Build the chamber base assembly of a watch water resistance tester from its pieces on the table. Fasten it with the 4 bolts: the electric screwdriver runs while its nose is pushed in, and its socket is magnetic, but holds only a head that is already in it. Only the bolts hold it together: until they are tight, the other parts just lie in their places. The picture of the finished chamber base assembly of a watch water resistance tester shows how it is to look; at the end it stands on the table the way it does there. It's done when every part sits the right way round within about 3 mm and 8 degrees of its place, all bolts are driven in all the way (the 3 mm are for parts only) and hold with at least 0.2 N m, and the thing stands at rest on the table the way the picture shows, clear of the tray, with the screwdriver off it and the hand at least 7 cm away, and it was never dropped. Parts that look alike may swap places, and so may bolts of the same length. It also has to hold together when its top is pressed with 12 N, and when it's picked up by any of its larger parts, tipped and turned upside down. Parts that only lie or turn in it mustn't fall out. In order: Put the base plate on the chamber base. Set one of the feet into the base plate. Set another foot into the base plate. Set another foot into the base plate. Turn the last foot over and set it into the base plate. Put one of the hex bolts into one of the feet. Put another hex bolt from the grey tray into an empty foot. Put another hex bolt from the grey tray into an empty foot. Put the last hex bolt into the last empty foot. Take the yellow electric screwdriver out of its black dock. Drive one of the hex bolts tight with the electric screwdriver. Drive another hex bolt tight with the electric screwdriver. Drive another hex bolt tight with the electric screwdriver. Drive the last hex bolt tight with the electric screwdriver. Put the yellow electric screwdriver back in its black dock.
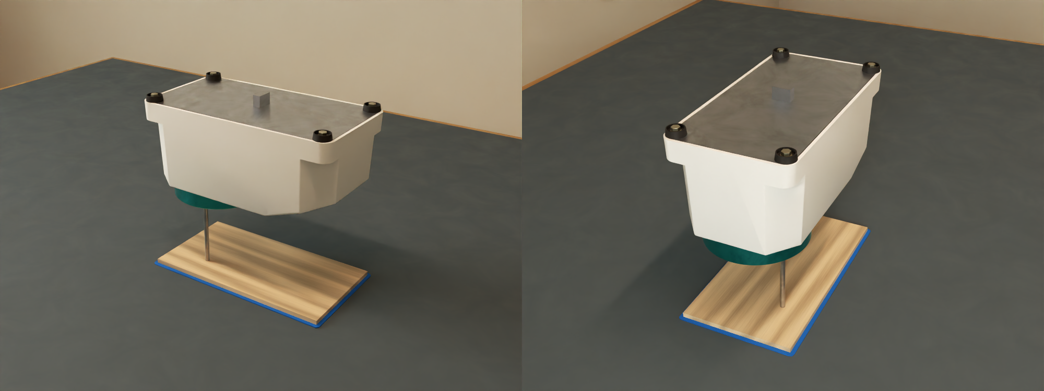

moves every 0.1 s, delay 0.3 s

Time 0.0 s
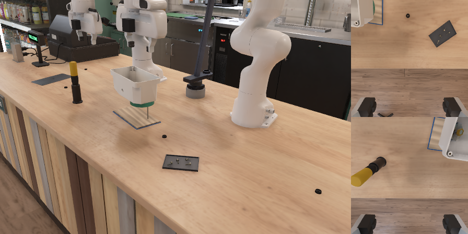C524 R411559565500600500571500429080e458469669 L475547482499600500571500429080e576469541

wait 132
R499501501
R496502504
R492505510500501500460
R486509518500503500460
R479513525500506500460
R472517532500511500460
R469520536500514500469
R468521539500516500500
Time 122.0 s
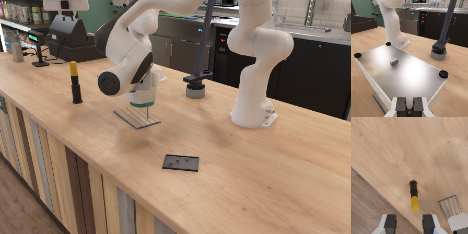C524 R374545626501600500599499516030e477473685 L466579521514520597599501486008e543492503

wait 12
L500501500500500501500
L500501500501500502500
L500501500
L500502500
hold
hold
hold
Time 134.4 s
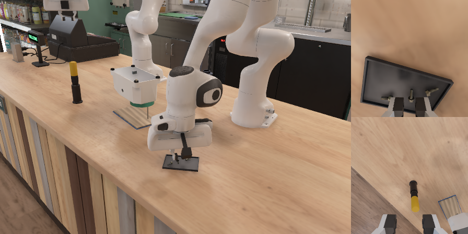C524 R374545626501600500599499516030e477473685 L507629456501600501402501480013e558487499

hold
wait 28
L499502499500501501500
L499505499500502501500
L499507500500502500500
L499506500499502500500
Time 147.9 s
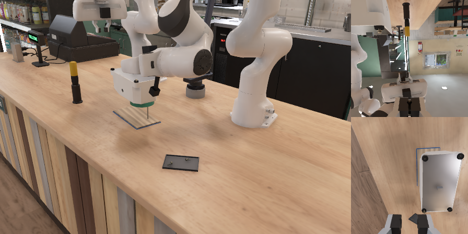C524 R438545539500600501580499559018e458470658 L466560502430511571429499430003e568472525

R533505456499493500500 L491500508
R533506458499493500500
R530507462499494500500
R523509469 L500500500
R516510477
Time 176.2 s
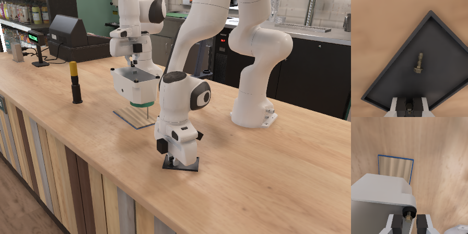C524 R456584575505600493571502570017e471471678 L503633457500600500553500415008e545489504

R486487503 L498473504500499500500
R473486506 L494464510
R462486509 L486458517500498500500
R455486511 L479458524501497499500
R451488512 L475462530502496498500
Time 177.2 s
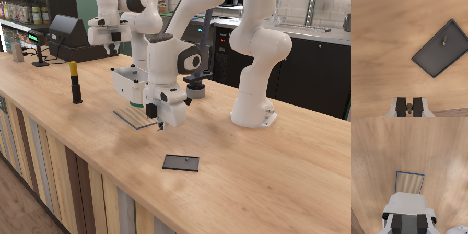C524 R428572582505600493571501571017e471471684 L491605473503600504559501419008e558475524

R449493512500501501500 L470475543517496485500
R449493511 L470476543517496485500
R448494510 L470478542517496485500
R448495511 L469480542516497485500
R450495512 L469481543516497485500
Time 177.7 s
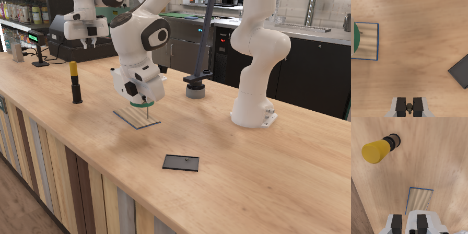C524 R402568589505600492571502570017e465470679 L476590495525592531567507426008e551478525

R451494512 L468481544516497485500
R450494512 L468482543516497484500
R450494511 L468482545516497484500
R452494510 L469482545516497484500
R457494509 L469483544516497484500
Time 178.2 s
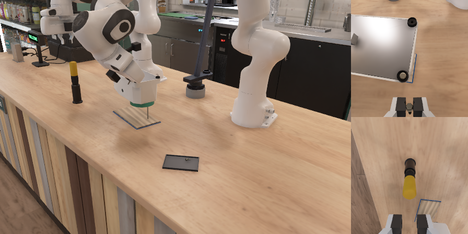C524 R375565595505600493571501570017e454469671 L460579517544571555573508432008e535489520

R464496508 L468487545516498483500
R473498506 L468491544515498484500
R483499504 L470497541514499486500
R490499503 L473504535511499489500
L480514526507499493500
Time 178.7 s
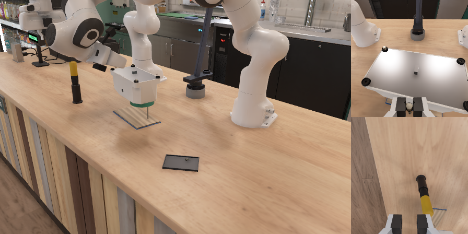C524 R351563600505600493571501570017e444470664 L442569543558536573578502437008e518509517

L487519517504499496500
L494518508
L498512504
L499505500
hold
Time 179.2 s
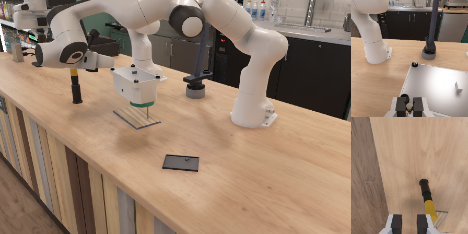C524 R349562601505600493571502570017e443470664 L433575555561521576578499438008e508527519

hold
L500500500
hold
hold
hold
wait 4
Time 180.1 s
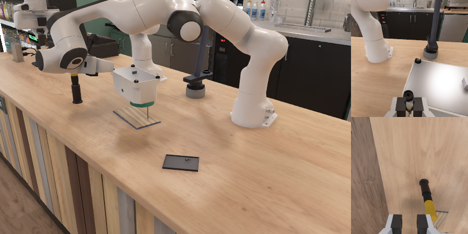C524 R349562601505600493571502570017e443470664 L433576555561521577579499438008e508527519

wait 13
L501500503501500501500
L504501506
L507501509501500501500
L508502510501500502500
L507501510501500502500
L507502508501500502500
L505503505
L502503502
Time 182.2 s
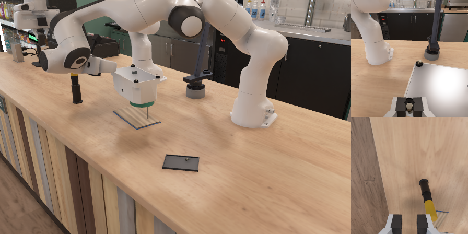C524 R349562601505600493571502570017e443470664 L436577560560521577578503438008e510521520

L499503500
hold
hold
L500500500
hold
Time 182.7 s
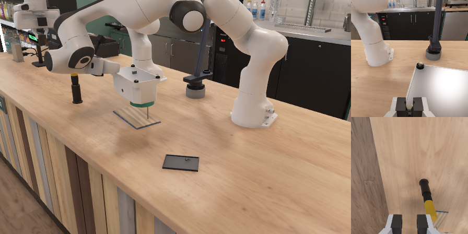C524 R349562601505600493571502570017e443470664 L437578561560521577578504438008e510520520

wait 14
L500500501499500499500
L500501501499500498500
L500502501
hold
L500501500
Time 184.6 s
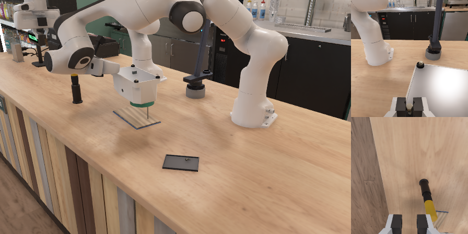C524 R349562601505600493571502570017e443470664 L437579561560521577579502438008e510520520

L500501500
hold
hold
hold
hold
hold
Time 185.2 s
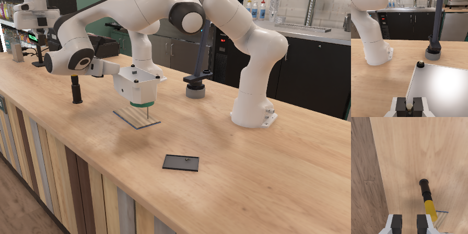C524 R349562601505600493571502570017e443470664 L437579561560521577579502438008e510521520

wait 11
L500500500501500499500
hold
L500501500
L501502500
L501503500
L500503500
L500503500
L500502500
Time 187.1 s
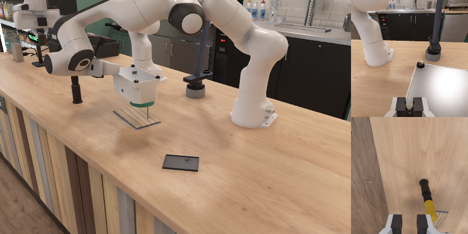C524 R349562601505600493571502570017e443470664 L437580561560519577579502438008e510522520

hold
hold
hold
hold
hold
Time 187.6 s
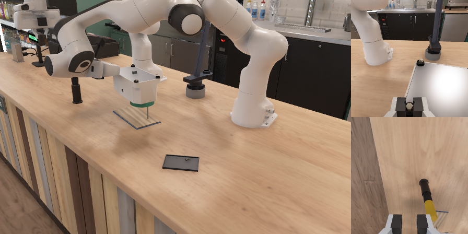C524 R349562601505600493571502570017e443470664 L437581561560519577579502438008e510522520

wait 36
L500500500500500500515
L500500500500500500509
hold
hold
L499499499
L497496497
L495492493500500500497
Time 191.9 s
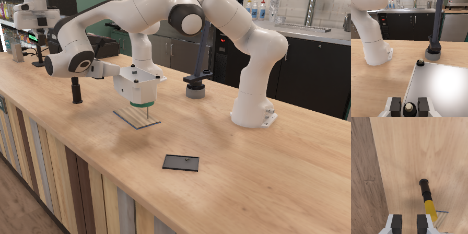C524 R349562601505600493571502570017e443470664 L437581561560519577579502438017e510522520

L493484485
L493480475
L499481464498500503500
L509488458496501506500
L518493455493501510500
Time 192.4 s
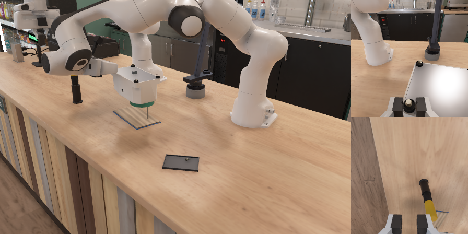C524 R349562601505600493571502570017e443470664 L434575555560520577579502438014e509524518

L525502455490502513500
L530507456489502515500
L532511458488503516500
L534513459487503516500
L534513460487503515500
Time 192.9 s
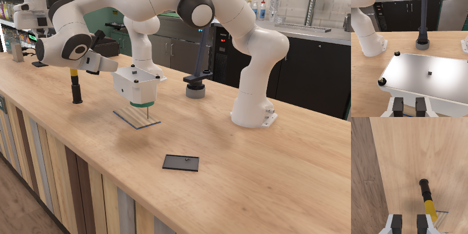C524 R349562601505600493571502570017e443470664 L444573532556541572576509436014e519508514

L535515461487503515500
L535517463487504515500
L536517464486504515500
L537518465486504514500
L537518464486505514500
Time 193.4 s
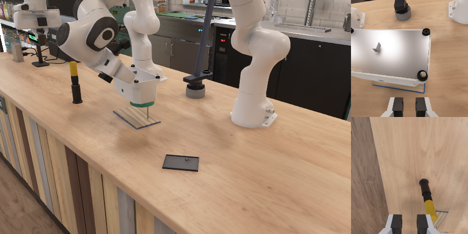C524 R349562601505600493571502570017e443470664 L462581511544569558569516429014e536489517

L536519465486505514500
L536520464486505514500
L536522464486505514500
L535523464485505514500
L534524465485505513500
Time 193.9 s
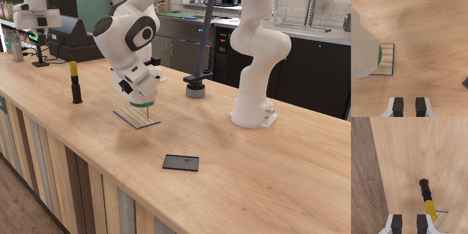C524 R349562601505600493571502570017e443470664 L480590494530587538559515421014e552477523

L532526466485505513500
L531528467486505512500
L530531469487505510500
L528535472489505508500
L524539477493504505500
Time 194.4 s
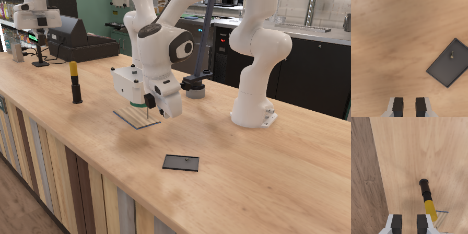C524 R349562601505600493571502570017e443470664 L498603475509599513548507413014e561474524

L518539482497503503500
L511535489
L506529494
L502521497499500500500
L500514499
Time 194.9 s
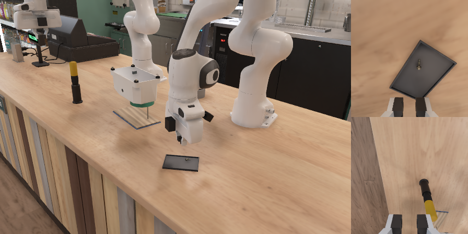C524 R349562601505600493571502570017e443470664 L511623462499600501540501408014e555481512

L499506500
hold
hold
hold
hold
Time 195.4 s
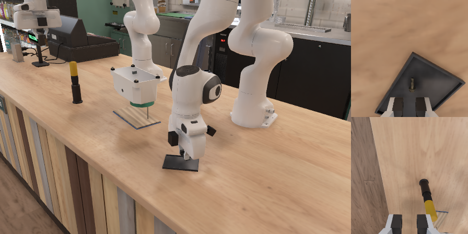C524 R349562601505600493571502570017e443470664 L511629461499600500540500408014e551484507

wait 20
L500502498
L501504497
L501505498501500500500
L500505499
L500505500
L501504500
